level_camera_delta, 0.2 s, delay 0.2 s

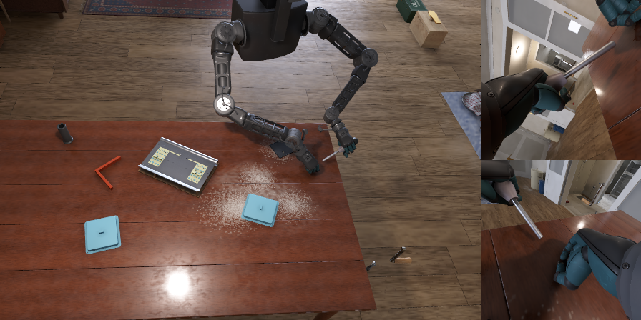R 466 1424 1029, 21 96 19, 67 0 -74, 3, tips 17 34 106, 18 60 107, 7 43 75, -10 40 66. L 666 1372 1082, 56 73 -39, -3 49 87, 0, tips 36 -63 103, 20 -35 70, 5 -33 70, -9 -31 65. Base. Camera 1419, 6 80 59, 100 -8 0

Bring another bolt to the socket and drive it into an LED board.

R500503500500500500497t500504501i500496501m500500500r500500499 L500499500500500500500t499499499i502491487m500487489r498488487 B500500500
